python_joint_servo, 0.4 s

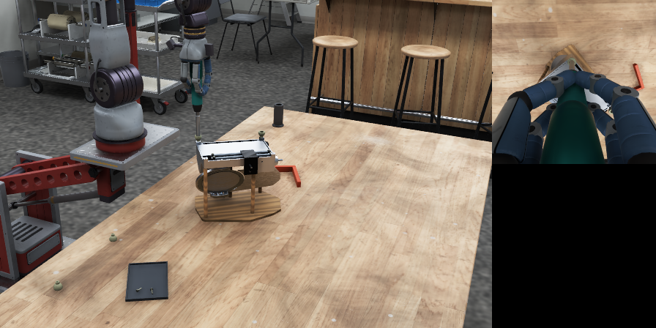R joints 13 -9 125 2 63 -104, 619 -69 347, 2 3 -100, 0 100 3, 0, tips 21 -5 144, 18 7 146, -18 4 145, -18 -7 146. Torso joints 380. Base. Camera 1390 -1491 825, -36 84 -40, 91 41 2
arm.servo_j([0.232, -0.158, 2.177, 0.036, 1.107, -1.815])
arm.gripper.move(0.000)
arm.move_thumb(0.021, -0.005, 0.144)
arm.move_index(0.018, 0.007, 0.146)
arm.move_middle(-0.018, 0.004, 0.145)
arm.move_ring(-0.018, -0.007, 0.146)
torso.move(0.380)
base.move(0.000, 0.000, 0.000)

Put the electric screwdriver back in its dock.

arm.servo_j([0.226, -0.166, 2.152, 0.035, 1.138, -1.808])
arm.move_thumb(0.019, 0.012, 0.134)
arm.move_index(0.018, -0.025, 0.124)
arm.move_middle(-0.018, -0.026, 0.124)
arm.move_ring(-0.018, 0.026, 0.123)
